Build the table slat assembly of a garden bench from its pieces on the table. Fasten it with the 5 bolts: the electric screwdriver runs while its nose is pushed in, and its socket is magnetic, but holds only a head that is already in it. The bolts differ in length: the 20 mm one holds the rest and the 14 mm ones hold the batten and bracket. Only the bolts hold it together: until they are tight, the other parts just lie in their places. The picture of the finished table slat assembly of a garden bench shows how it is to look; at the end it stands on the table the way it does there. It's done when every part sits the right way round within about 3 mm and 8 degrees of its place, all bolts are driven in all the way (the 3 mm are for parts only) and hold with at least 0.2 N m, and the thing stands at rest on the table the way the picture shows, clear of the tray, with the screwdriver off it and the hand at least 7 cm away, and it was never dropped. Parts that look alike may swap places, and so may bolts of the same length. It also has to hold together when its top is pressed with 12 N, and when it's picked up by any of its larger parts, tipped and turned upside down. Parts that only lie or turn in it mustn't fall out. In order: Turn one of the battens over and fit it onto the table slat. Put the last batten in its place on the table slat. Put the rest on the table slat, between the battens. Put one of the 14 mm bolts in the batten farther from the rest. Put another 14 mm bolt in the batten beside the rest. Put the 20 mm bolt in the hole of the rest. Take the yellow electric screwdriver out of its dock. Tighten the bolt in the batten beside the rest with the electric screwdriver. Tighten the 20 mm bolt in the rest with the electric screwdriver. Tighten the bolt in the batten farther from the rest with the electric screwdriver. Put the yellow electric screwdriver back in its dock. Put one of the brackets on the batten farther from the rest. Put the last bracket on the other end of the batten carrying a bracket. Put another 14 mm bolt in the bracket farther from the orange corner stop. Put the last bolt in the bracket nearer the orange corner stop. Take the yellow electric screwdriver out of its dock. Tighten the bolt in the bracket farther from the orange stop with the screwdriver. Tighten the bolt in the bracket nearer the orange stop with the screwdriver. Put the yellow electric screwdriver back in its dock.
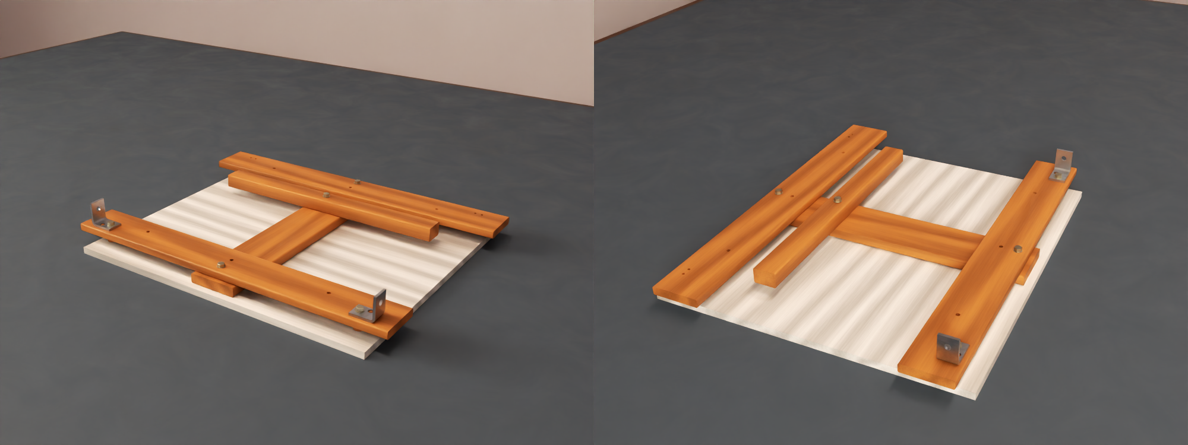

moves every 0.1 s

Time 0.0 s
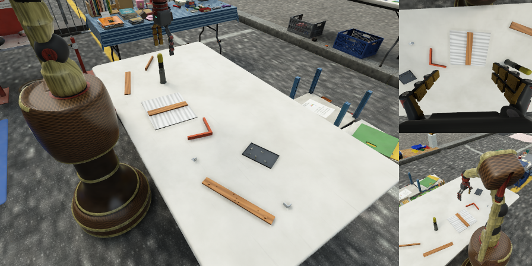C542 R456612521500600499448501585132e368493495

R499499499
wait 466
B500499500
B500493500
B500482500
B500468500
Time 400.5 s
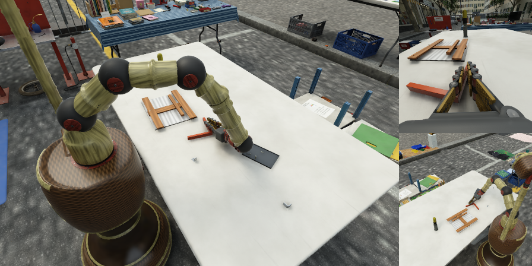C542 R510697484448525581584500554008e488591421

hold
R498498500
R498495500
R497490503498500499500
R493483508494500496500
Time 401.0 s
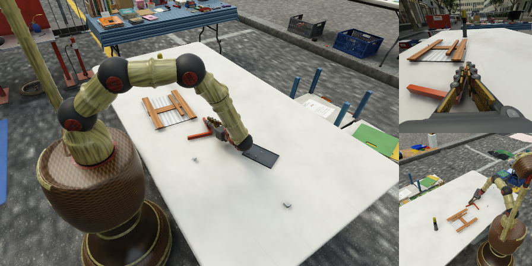C542 R510695484448527581584500554006e487589422

R488477516488500492500
R481474525481501488500
R477476533476501485500
R475483538473501484500
R473491540473501484500
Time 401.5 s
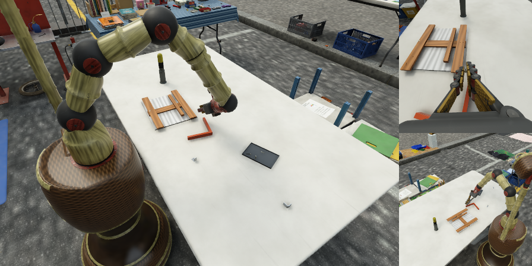C542 R499685500461567564586500552006e466559434

R472497541473501484500
R471498542473501484500
R472498542473501484500
R473498541474501484500
R474498539476501485500
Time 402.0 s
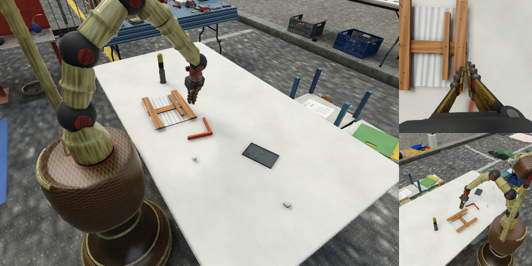C542 R484684522486596524586500550006e441543454

R475499536477501486500
R477501533478501487500
R480504530480501488500
R486509520487501491500
R493513509493501495500
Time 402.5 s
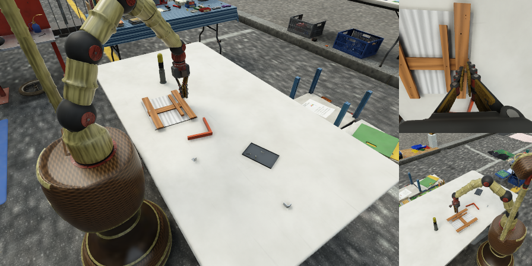C542 R474687538507599492587498550006e428547475

R497511500
R500507497
hold
hold
R499498499
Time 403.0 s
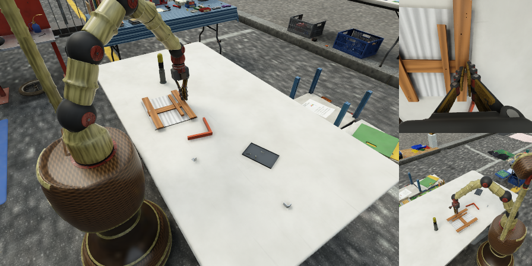C542 R473690538507599491587498549006e428550478

hold
hold
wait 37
R500499499
R501500498
R501501498
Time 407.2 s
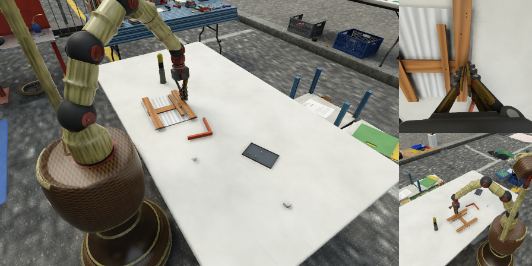C542 R474691538507599491587498549006e428550478

R500502498
R500502498
R499501498
R499502498
R500498498
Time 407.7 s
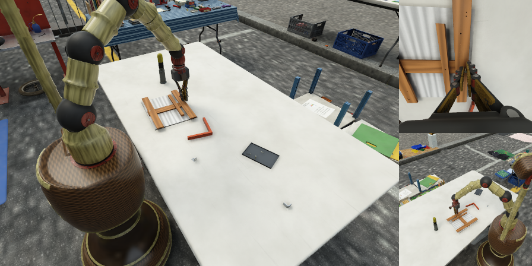C542 R474691537507599491587498549006e429550478

hold
R500498499
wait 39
R499499499
hold
R498500499499500499500
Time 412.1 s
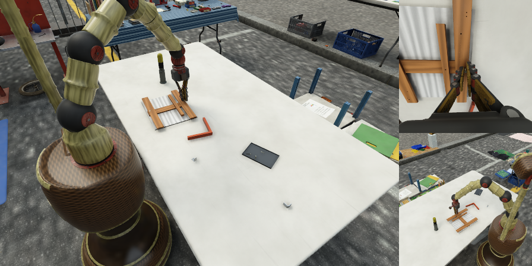C542 R474691538507599491587498549006e429550478

hold
R499500498
R500500498
hold
R500500498
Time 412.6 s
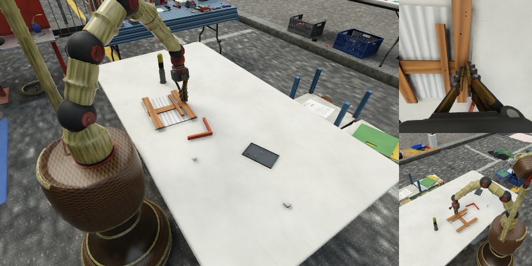C542 R473692538508599491587498549006e428551479

hold
R500500499
hold
hold
R500499498
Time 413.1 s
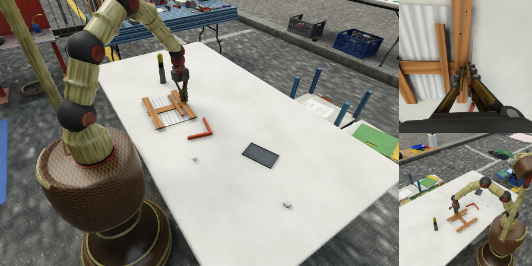C542 R474693538508599490587498549006e429551479

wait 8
R499498498500500500514
R499498498500500500505
hold
hold
R500498500
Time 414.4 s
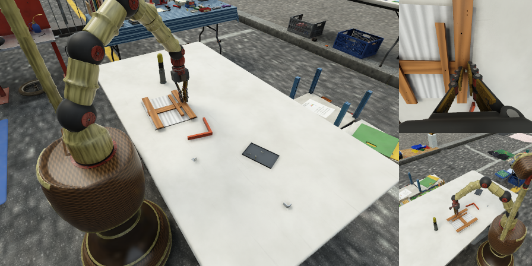C542 R473693537508599490587498549011e429551479

hold
hold
R499496499
R499493499
R499487499
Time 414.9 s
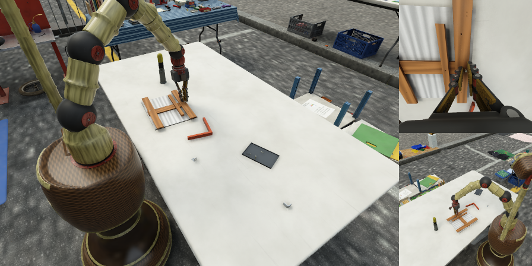C542 R473692538508599490587498549011e428551479

R499484499
R500483499
R500487499
R500492499
hold
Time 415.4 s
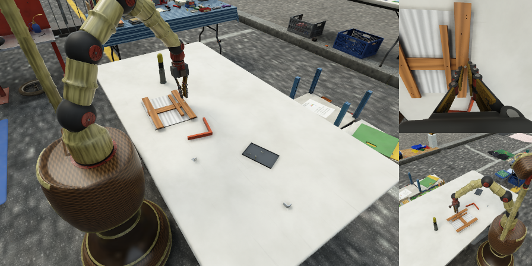C542 R473686538508599491587498549011e427548477

hold
hold
hold
hold
hold
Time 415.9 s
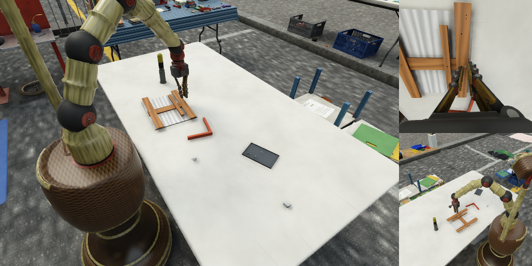C542 R473686538508599490587498549011e427548477

hold
hold
hold
hold
hold
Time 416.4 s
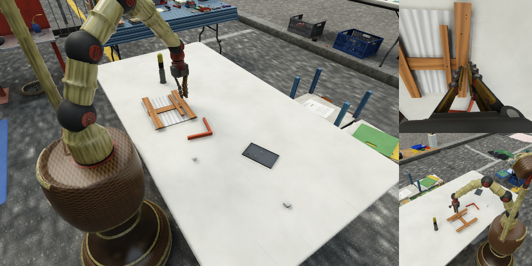C542 R473686538508599490587498549011e427548477

hold
hold
hold
hold
hold
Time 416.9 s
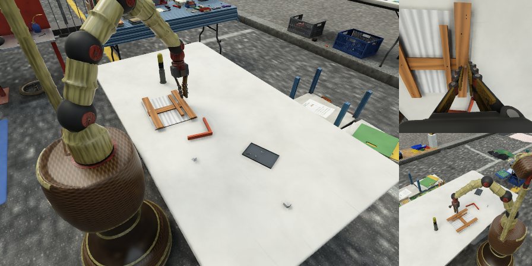C542 R473686538508599490587498549011e427548477

hold
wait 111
R502498496500499500513
R505499492500498500500
R512499483501496501500
R521498472501494501500
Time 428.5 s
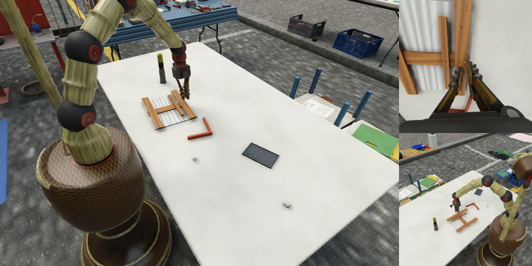C542 R477686533507599491585498553014e428547475

R528498464501492501500
R530498461501491501500
R531499460501491501500
R532498459501490500500
R532499458501490500500
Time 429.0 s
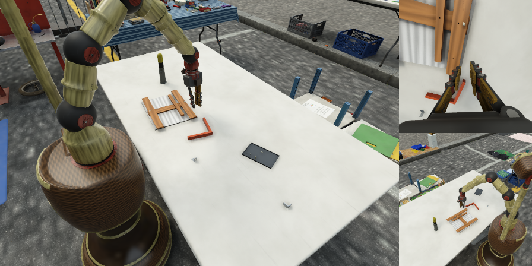C542 R494686513507600495575499567024e436544464

R531499458500490501500
R532498459500490501500
R532498459500491501500
R532499458500491500500
R532499458500490500500
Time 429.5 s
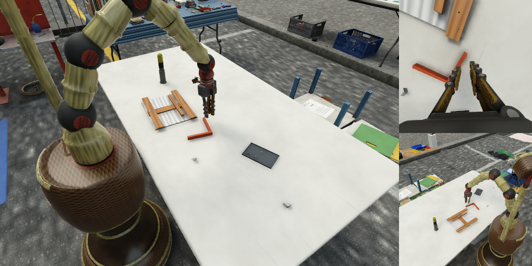C542 R511687492505600497562499579024e445543452

R532499459500490501500
R532499460501490501500
R532499460500490501500
R532498459500491501500
R532499459500491501500
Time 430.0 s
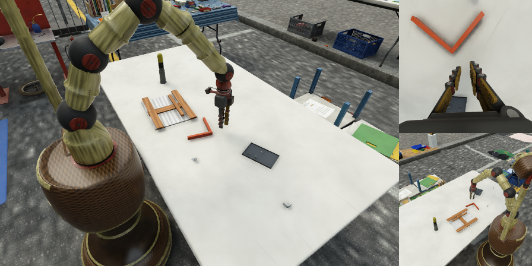C542 R528687471503600499547500588024e455546442

R532499459500490500500
R531499459500490500500
R531499459500490500500
R532499460500491501500
R531500460499491501500
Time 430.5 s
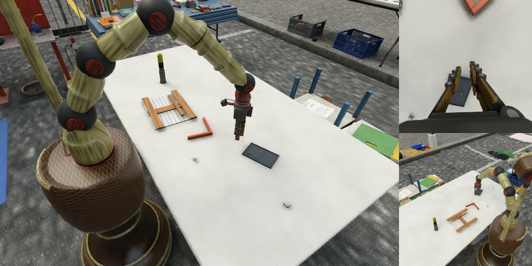C542 R546687450501600500530500595024e465551431

R531500461499491501500
R530500462500490500500
R525502467500492500500
R518507476499494500500
R510509487
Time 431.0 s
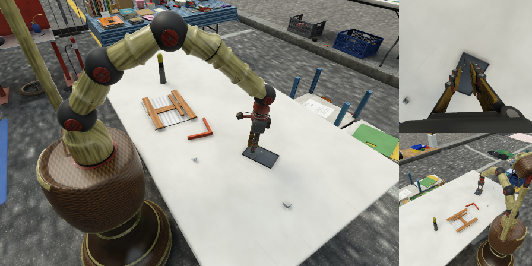C542 R559690434499600500517500599024e474559422

R503507496
R499503500
hold
hold
hold
R499498500500499500500
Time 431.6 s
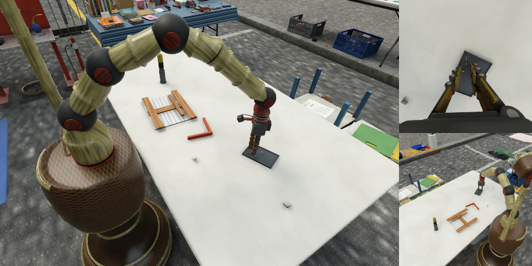C542 R560692433500600499517501599024e475560422

hold
hold
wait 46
R499499500500500500487
R499500501
R498501501
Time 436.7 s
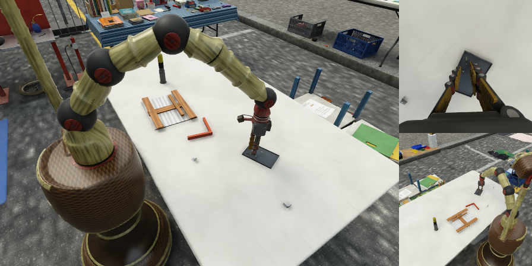C542 R560692433499600499516501599023e476561422

R498502501
R498503501500499500500
R498504501
R498504501500499500500
R498503501
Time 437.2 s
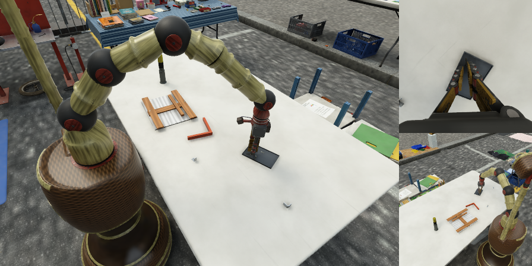C542 R559695434499600499514501599011e476562422

R498503502500499499500
R498503501
R498503501500499500500
R499503500
R499503501
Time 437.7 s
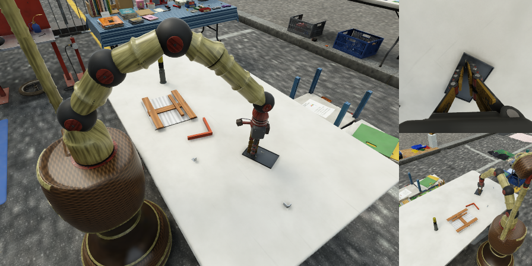C542 R559698434499600499513501599011e477563423

R499502500
R499502500
R499502500
R498502501
R499498500
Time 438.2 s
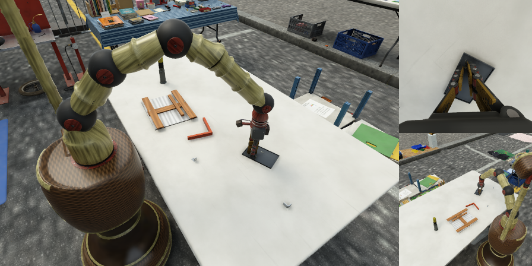C542 R559699434500600499513501599011e478564423

hold
hold
R498498501
hold
hold
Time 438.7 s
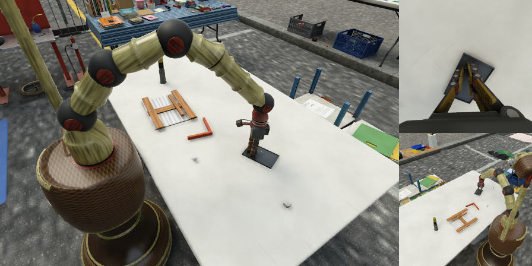C542 R559699434499600499513501599011e478564423

hold
hold
R499498500500499500496
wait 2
R498498500500501500504
hold
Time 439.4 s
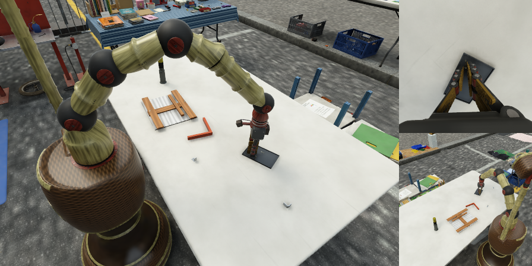C542 R559699434499600500513501599007e478564423

R499498500500500499500
hold
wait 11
R498496501
R497492502500501500500
R491488509500504500500
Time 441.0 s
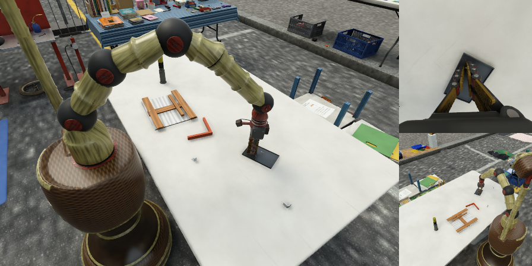C542 R559698434500600500513500599007e477563423

R483486517500508500500
R473488527500513500500
R467491533500516501500
R464493537500517501500
R463494538500518501500
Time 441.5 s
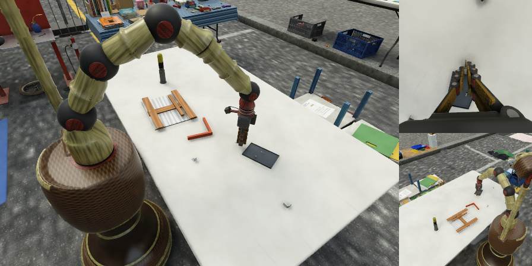C542 R545693448500600499536501593007e468555430

R463493537500518500500
R463493536501518500500
R464493536501518501500
R464494537501518501500
R464494537500518501500
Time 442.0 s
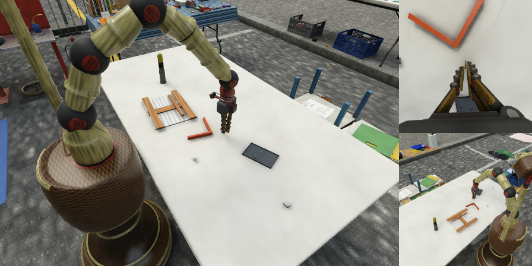C542 R527690467500600500564501577007e457547439

R464494536500518500500
R466494534501517500500
R469496531501515501500
R477501523501511501500
R487507513501507501500
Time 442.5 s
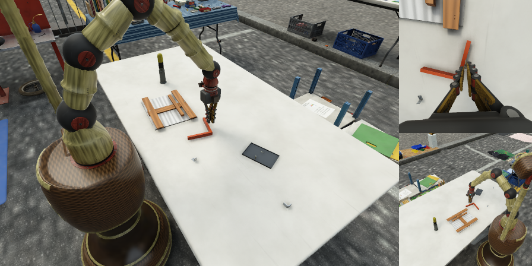C542 R510689484500600499583501556007e448544447

R494508504
R498506500
hold
hold
hold
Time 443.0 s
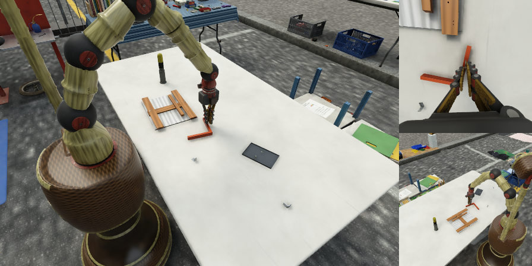C542 R508692486499600500584501554007e449545448

hold
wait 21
R500500498500498499500
R500501498500496499500
R500502499500495500500
R500502499500494500500
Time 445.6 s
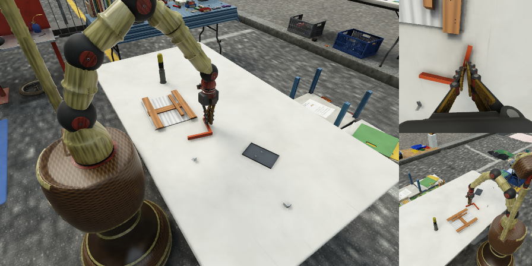C542 R509693485500600500582500558007e449546449

R500502499
R500502499
R500501499
R500501499
R500498499
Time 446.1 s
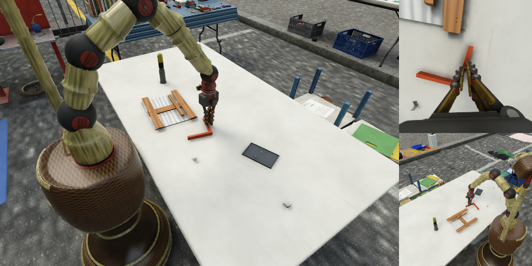C542 R509695485500600500580500561007e450547449

hold
hold
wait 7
R499499499500500500515
R499499499500500500506
hold
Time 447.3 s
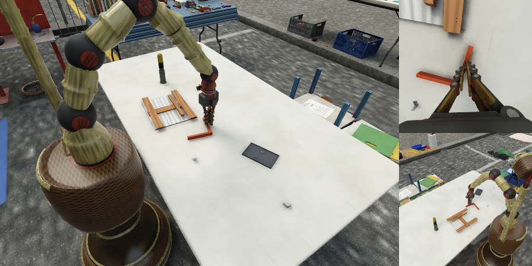C542 R509695486500600500580501560007e450547449

hold
hold
hold
hold
R499498499502500501500
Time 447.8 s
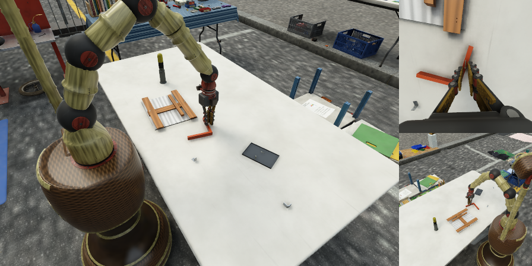C542 R509694486500600500580501560013e450547449

R499498500503502502500
R498497502506504504500
R496496503510505507500
R497496502515505510500
R499497500518504512500
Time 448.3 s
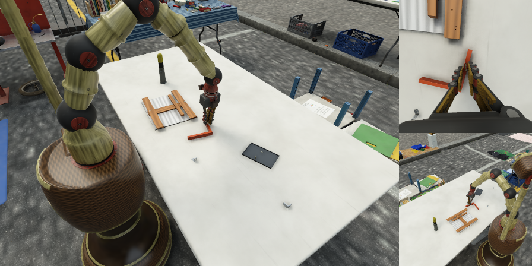C542 R507694487490599514583501555013e452547445

R501498498521502513500
R502498497523501514500
R501499496524500515500
R502499496525500515500
R502499496525500515500
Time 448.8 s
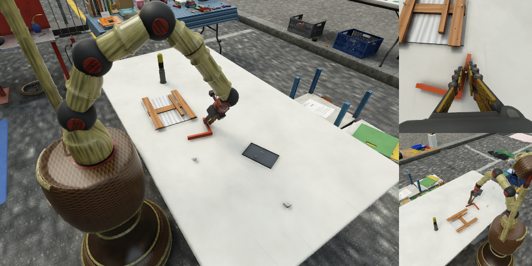C542 R508694485467581549584501554013e466557433

R501499496525500515500
R500500497524500515500
R500501497524501514500
R501501497523501514500
R500501497521500513500
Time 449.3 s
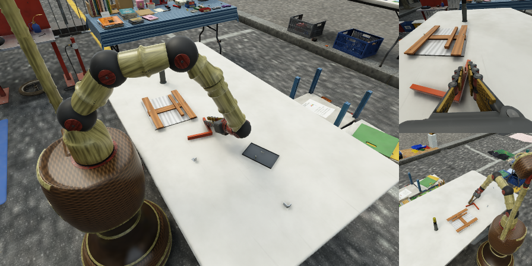C542 R510695484451543576584501554013e483579424

R499500499516500509500
R498500500510501505500
hold
R498498500501500501500
R499498500
